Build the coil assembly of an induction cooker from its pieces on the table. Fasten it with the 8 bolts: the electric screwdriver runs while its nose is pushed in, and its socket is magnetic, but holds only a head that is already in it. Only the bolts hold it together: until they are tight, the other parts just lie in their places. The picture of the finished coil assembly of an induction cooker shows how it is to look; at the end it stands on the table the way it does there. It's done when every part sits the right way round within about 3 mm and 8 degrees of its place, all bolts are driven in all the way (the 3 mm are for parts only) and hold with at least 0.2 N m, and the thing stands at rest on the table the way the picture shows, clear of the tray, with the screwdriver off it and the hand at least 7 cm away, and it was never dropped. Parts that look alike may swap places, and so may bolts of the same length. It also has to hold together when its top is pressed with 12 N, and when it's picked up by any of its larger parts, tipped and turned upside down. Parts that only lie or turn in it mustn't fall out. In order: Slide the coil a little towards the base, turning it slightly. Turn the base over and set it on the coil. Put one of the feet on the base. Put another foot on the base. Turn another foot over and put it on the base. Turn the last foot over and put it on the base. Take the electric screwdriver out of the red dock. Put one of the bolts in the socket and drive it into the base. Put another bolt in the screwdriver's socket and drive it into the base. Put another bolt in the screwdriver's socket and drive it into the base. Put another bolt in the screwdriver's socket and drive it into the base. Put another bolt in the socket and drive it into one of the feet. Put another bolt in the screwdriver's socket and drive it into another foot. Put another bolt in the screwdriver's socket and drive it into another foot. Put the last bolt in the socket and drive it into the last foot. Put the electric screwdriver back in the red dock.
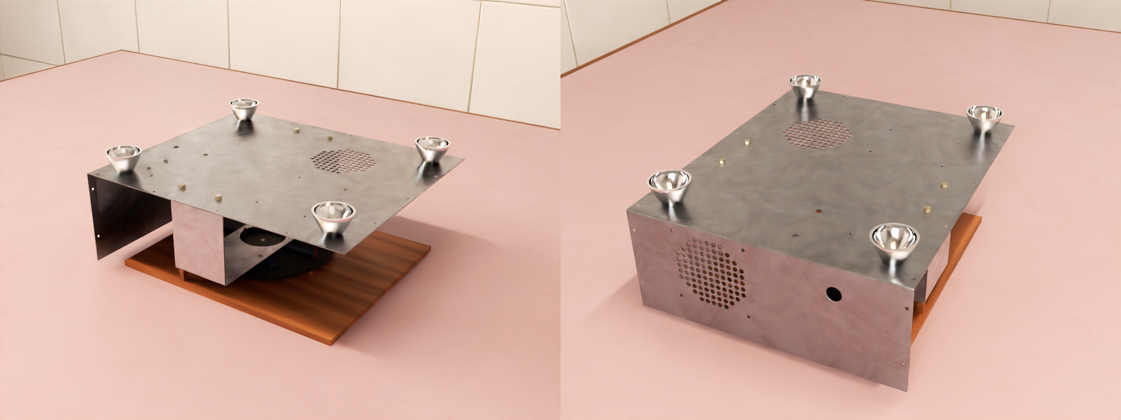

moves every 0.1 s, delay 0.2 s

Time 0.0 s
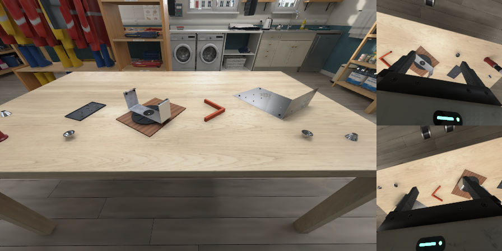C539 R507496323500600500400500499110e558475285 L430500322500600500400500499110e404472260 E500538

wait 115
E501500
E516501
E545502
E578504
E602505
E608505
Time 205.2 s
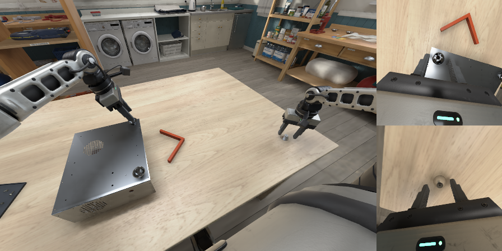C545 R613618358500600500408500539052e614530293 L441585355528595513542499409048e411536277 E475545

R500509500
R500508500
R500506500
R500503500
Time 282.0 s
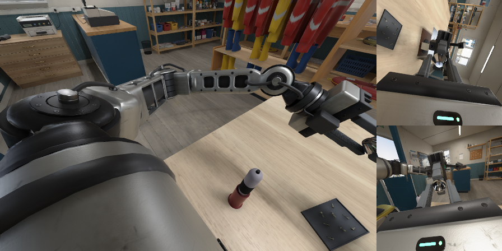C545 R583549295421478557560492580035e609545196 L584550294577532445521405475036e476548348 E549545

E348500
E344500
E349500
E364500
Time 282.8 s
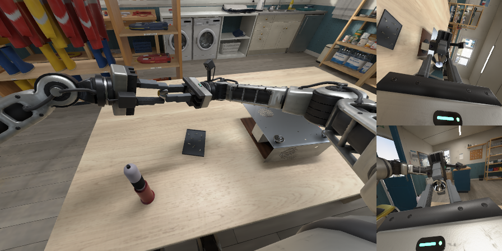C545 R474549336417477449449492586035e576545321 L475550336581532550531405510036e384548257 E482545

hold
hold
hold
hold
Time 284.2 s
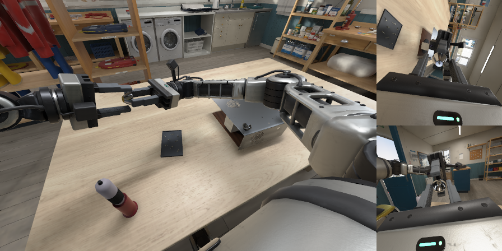C545 R457549330426478436436492576035e560545333 L458549331571532563529405515053e381548237 E473545

R524504521510501493500 L476487483490497501500
R531505527514501490500 L473485481485495502500
R536505533519501488500 L474485482481493502500
R538506536522500486500 L476490483477492502500
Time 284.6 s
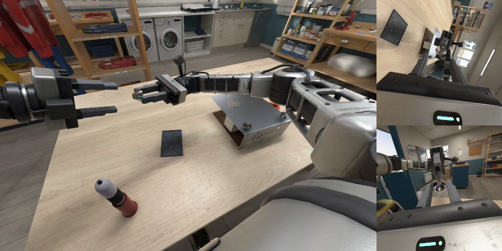C545 R464550336425487435436489576035e564540333 L451545325569537562529407523053e378543231 E473545

R540507538524500484500 L476495485476490503500
R542508539525499483500e503473499 L476499486475488504500
R543510540526498482500 L478502487475486505500
R543513541527497481500 L478505487475485506500
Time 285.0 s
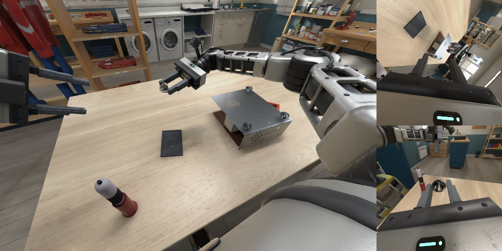C545 R481553352425523438434479572035e569531332 L439540317560558554527421555053e375533227 E473545

R542517542527496480500 L478508487475483506500
R542516541527495479500 L478508488476481507500
R542516540526494478500 L478511488478481509500
R542517541526493478500e487485500 L477514488479480510500
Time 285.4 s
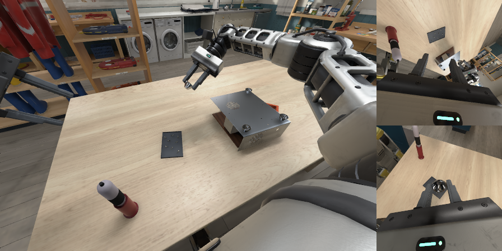C545 R500560370439564453424472559035e568524333 L430544311544581540515450585053e376525229 E473545

R540522540525492477500 L475516487479479511500e505491508
R539526539524492477500 L475518486481479511500
R537530535522492479500 L474519486484480511500
R532535531519492481500 L474522486486482511500
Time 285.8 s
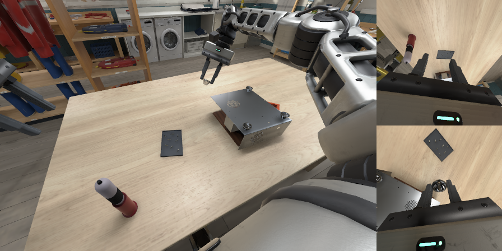C545 R519565388469593479411480542035e564515333 L419547306522595520492481598053e378518233 E473545

R524538524514494484500 L478519488490487509500
R516537516509496489500 L484514490493491506500
R508532508506497494500 L490508494496495504500
R503525503 L496503498
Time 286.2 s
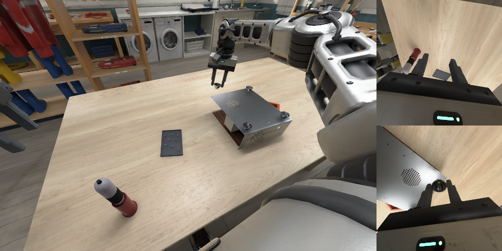C545 R533579401498600503404497529035e563517333 L409556300504600504467498595053e378516234 E473545

R500516501501500499500 L499501499500499501500
R499508500
R499503499 L500500500500500500500
hold
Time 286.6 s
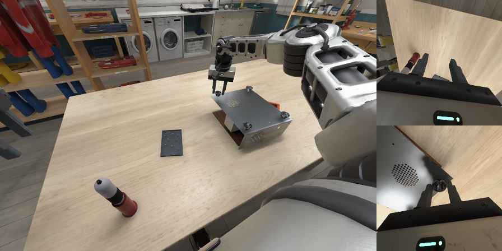C545 R535590403504600509404501527035e562521334 L406558298500600500463500593053e378517233 E473545

hold
R500500500
hold
hold
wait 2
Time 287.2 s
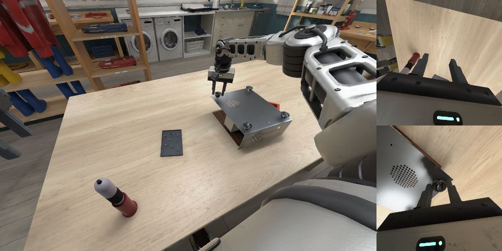C545 R535591403504600509404501527035e562522334 L406558298500600500463500593053e378517233 E473545

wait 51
R500501500
R500502499
R499503499e499497500
hold
R499501500
R500502499
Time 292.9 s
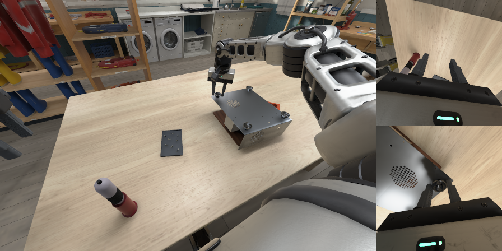C545 R535592403504600509404501527035e562522334 L406558298500600500463500593053e378517233 E473545

hold
hold
hold
hold
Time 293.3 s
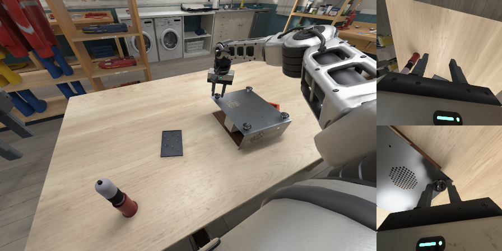C545 R535593403504600509404501527035e562522334 L406559298500600500463500593053e378517233 E473545

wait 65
R500500500500500500514
R500500500500500500512
hold
hold
R500498500
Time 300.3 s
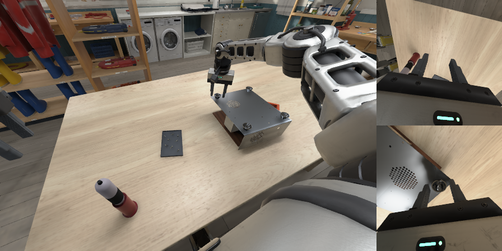C545 R535593403504600509404501527047e562522334 L406559298500600500463500593053e378517233 E473545

R500495500
R499489499500499500500
R497481497500498500500
R494473492500497500500
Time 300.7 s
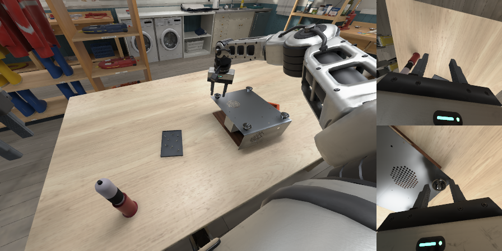C545 R535592403504600509404501527047e562521334 L406559298500600500463500593053e378517233 E473545

R490466485499495500500
R485463479499492500500
R480464473499489501500
R476467467499488501500
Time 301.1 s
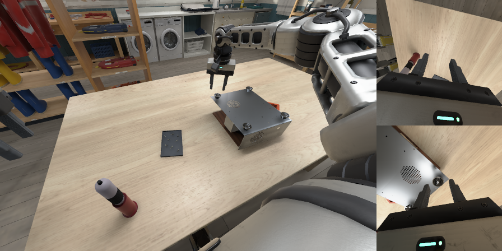C545 R531579398503600509402501521047e566515332 L406559298500600500463500593053e378517233 E473545

R474471463500487500500
R472475461500487500511e506483492
R471477460499487500500
R470479459498486500500
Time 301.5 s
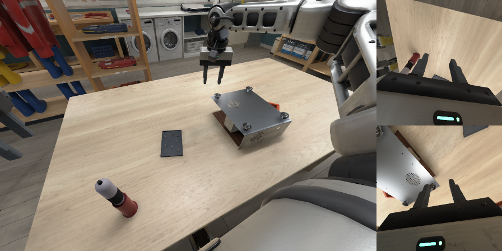C545 R521565383501600509400501502047e572508328 L406559298500600500463500593053e378517233 E473545

R469481458499486501500
R469483457499486501500
R469485457499486501500e492486497
R469487456499486501500
